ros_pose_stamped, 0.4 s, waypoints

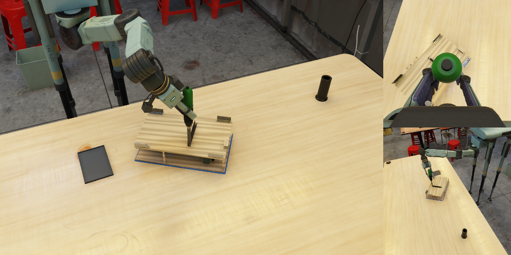R 846 252 979, -8 54 -84, 99 15 -1, 30. Base. Camera 1669 -11 1713, -69 23 -68, 34 94 -3
pose: {position: {x: 0.8461, y: 0.2519, z: 0.9792}, orientation: {x: -0.627, y: -0.726, z: -0.183, w: 0.216}}
gripper: {position: 0.0302}
base: {forward: 0.0000, left: 0.0000, turn_left: 0.000}

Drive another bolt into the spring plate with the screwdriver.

pose: {position: {x: 0.8463, y: 0.2521, z: 0.9835}, orientation: {x: -0.627, y: -0.726, z: -0.183, w: 0.215}}
gripper: {position: 0.0015}
